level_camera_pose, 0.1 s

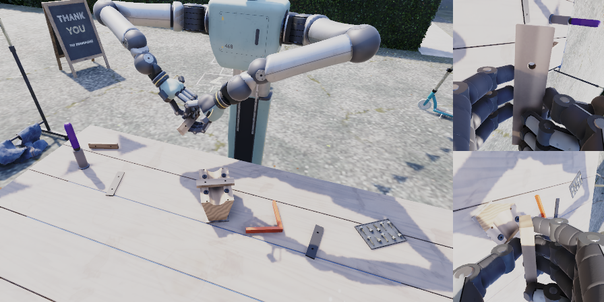R -112 493 856, 67 71 -22, 67 -71 -23, 5, tips 0 -13 145, 23 11 146, 0 11 146, -23 11 146. L -114 496 809, -70 67 24, -64 -74 20, 25, tips 0 22 144, 23 -20 146, 0 -20 146, -23 -20 146. Base. Camera 807, 2 61 79, 100 -3 0
R472623464567571478567429477005t500500500i500500500m500500500r500500500 L471624452430567524436426520025t500500500i500500500m500500500r500500500 B500500500

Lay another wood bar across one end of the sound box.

R472623464567571478567429477000t500501499 L472624452430567524436426520010t500470485i500518494m500518494r500518494
